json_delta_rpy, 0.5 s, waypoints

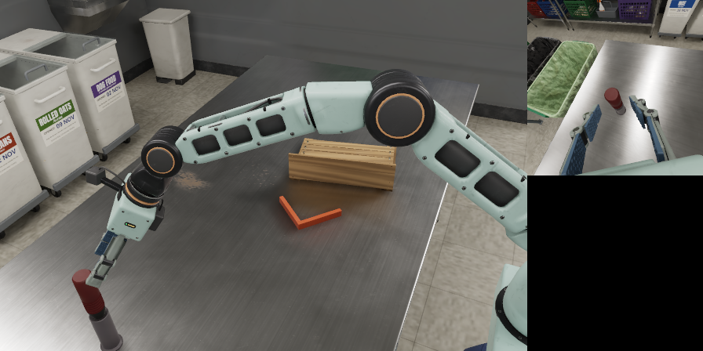R 767 267 247, 50 32 -81, 54 -84 -1, 64. Base. Camera 194 628 859, 40 -70 -59, -88 -46 -6

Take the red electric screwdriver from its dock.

{"arm": {"position": {"x": 37.2, "y": 28.3, "z": -57.7}, "rotation": {"roll": 0.8, "pitch": -1.4, "yaw": -2.5}}, "base": {"forward": 0.0, "left": 0.2, "turn_left": 0.0}}
